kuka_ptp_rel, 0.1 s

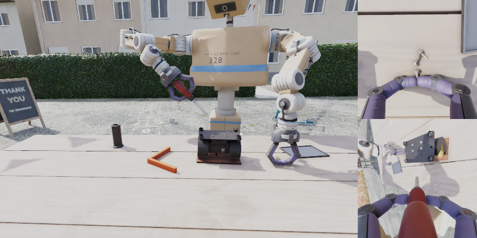R joints 100 51 -105 106 -42 28 -116, 392 -152 231, -3 70 -72, 0 -72 -70, 23, tips 0 -20 130, 0 19 130. L joints 81 4 -125 44 -57 17 60, 484 211 -3, 0 0 -100, -22 98 0, 0, tips 0 7 128, 0 -7 129. Torso joints 511. Base. Camera 1175 2 366, -93 -24 -28, -24 97 -2

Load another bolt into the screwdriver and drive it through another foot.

R: GRIP(8.2)
L: GRIP(0.5)
L: SET_thumb({thumb_x 0.0, thumb_y 3.0, thumb_z 1.9})
L: SET_index({index_x 0.0, index_y -4.7, index_z 4.3})
